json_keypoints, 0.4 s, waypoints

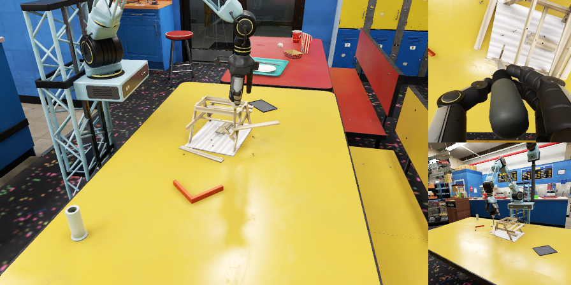R 650 -114 246, -5 4 -100, 6 100 4, 24, tips 0 -21 175, 30 20 177, 0 26 178, -30 95 176. Base. Camera 729 -1325 729, -13 86 -49, 99 14 -1
{"arm": {"points": [656.7, -118.7, 365.2, 648.9, -135.4, 244.7, 651.6, -92.0, 246.3], "thumb": [0.0, -20.8, 175.3], "index": [30.3, 20.0, 177.2], "middle": [0.0, 26.0, 177.5], "ring": [-30.3, 94.6, 176.0]}, "base": [0.0, 0.0, 0.000]}

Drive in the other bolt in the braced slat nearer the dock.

{"arm": {"points": [656.7, -118.7, 366.3, 649.1, -128.3, 246.1, 650.9, -98.9, 247.2], "thumb": [0.0, 2.9, 164.9], "index": [30.3, 0.7, 169.3], "middle": [0.0, 6.0, 170.5]}, "base": [0.0, 0.1, 0.000]}
